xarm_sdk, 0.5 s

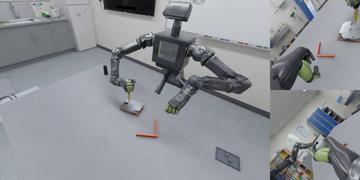R 452 -8 218, -58 80 15, 82 55 17, 0, tips 36 63 103, 20 35 74, 6 34 73, -9 30 68, -20 29 64. L 460 273 149, -1 0 -100, -94 34 1, 11, tips 18 -29 106, 17 -66 107, 7 -44 74, -10 -40 66, -22 -39 60. Base. Camera 993 422 714, -60 -50 -63, -65 76 2
right.set_servo_cartesian([451.8, -8.3, 218.2, 48.8, -77.2, -103.9])
right.set_gripper_position(0)
right.move_thumb(35.6, 63.3, 103.4)
right.move_index(19.6, 35.0, 73.8)
right.move_middle(5.5, 33.7, 72.8)
right.move_ring(-8.8, 29.7, 67.9)
right.move_little(-20.2, 29.4, 64.4)
left.set_servo_cartesian([460.5, 273.2, 149.1, 179.5, -0.3, -109.9])
left.set_gripper_position(100)
left.move_thumb(17.7, -28.6, 106.2)
left.move_index(17.4, -66.0, 107.5)
left.move_middle(6.6, -43.8, 73.8)
left.move_ring(-9.9, -40.1, 66.1)
left.move_little(-21.6, -39.1, 59.8)
base.move(0.0, 0.0, 0.0)

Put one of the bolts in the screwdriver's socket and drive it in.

right.set_servo_cartesian([453.3, -11.9, 212.8, 49.9, -77.4, -104.9])
right.move_thumb(34.6, 74.3, 96.3)
right.move_index(19.9, 42.4, 52.2)
right.move_middle(4.5, 40.6, 50.3)
right.move_ring(-8.6, 41.7, 49.0)
right.move_little(-22.2, 38.5, 47.4)
left.set_servo_cartesian([460.5, 273.1, 149.2, 179.5, -0.3, -109.9])
left.set_gripper_position(101)
left.move_thumb(17.6, -27.9, 105.7)
left.move_index(18.1, -66.2, 107.5)
left.move_middle(6.6, -43.9, 74.0)
left.move_ring(-9.9, -40.0, 65.6)
left.move_little(-21.5, -39.1, 59.8)
base.move(0.0, -0.2, 0.0)
